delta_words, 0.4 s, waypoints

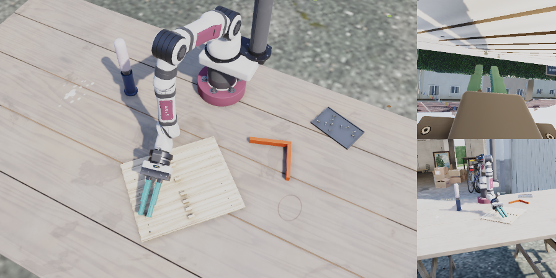R -174 1046 454, -24 38 -89, 97 2 -25, 13. Camera 1091, 0 83 56, 100 0 0

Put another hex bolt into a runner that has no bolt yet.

R left 39 up 13 near 146 tipaway 3 ccw 4
